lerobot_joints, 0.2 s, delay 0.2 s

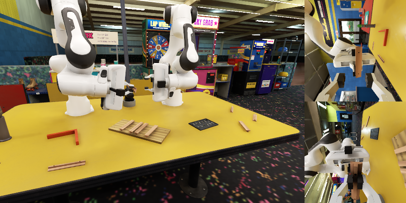R joints -2 10 16 138 91 76 -58, 485 -65 248, -10 98 -15, 2 -14 -99, 7. L joints 3 4 17 150 108 80 -65, 421 31 256, 0 -100 0, 0 0 -100, 38. Camera 1155 -174 401, -91 29 -30, 30 95 1
{"right_j1.pos": -1.7, "right_j2.pos": 10.0, "right_j3.pos": 15.7, "right_j4.pos": 138.0, "right_j5.pos": 90.9, "right_j6.pos": 76.4, "right_j7.pos": -57.8, "right_grip.pos": 9, "left_j1.pos": 3.3, "left_j2.pos": 3.8, "left_j3.pos": 17.4, "left_j4.pos": 150.1, "left_j5.pos": 108.3, "left_j6.pos": 79.9, "left_j7.pos": -65.5, "left_grip.pos": 48}

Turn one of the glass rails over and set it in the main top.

{"right_j1.pos": -0.9, "right_j2.pos": 14.4, "right_j3.pos": 17.5, "right_j4.pos": 135.0, "right_j5.pos": 101.8, "right_j6.pos": 77.9, "right_j7.pos": -60.8, "right_grip.pos": 0, "left_j1.pos": 3.4, "left_j2.pos": 3.8, "left_j3.pos": 17.4, "left_j4.pos": 150.1, "left_j5.pos": 108.3, "left_j6.pos": 79.8, "left_j7.pos": -65.4, "left_grip.pos": 48}
